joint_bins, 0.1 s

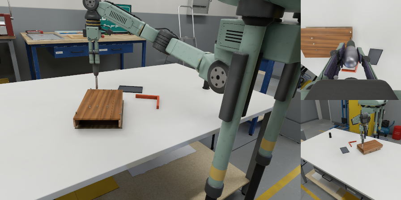R joints 5 96 -64 61 83 -115 -5, 797 251 226, -1 0 -100, 87 -49 -1, 33. Torso joints 613. Base. Camera -174 598 460, 75 -53 -40, -56 -83 5

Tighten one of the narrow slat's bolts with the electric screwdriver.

128 128 128 128 128 128 128 32 128 128 128 128
